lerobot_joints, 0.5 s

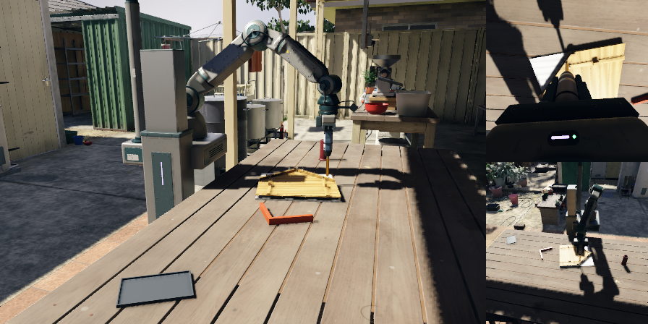R joints 82 45 -24 86 21 53 -27, -15 -582 149, 0 -2 -100, -100 -9 0, 32. Torso joints 517. Base. Camera -1405 -669 451, 93 28 -25, 28 -96 -1
{"j1.pos": 81.8, "j2.pos": 45.0, "j3.pos": -23.8, "j4.pos": 85.8, "j5.pos": 21.2, "j6.pos": 52.6, "j7.pos": -27.4, "grip.pos": 29, "t1.pos": 516.6, "forward.pos": 0.0, "left.pos": 0.0, "turn_left.pos": 0.0}

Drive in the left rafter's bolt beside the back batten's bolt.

{"j1.pos": 82.0, "j2.pos": 44.9, "j3.pos": -23.8, "j4.pos": 85.4, "j5.pos": 21.1, "j6.pos": 53.8, "j7.pos": -27.3, "grip.pos": 20, "t1.pos": 516.4, "forward.pos": 0.0, "left.pos": 0.0, "turn_left.pos": 0.0}
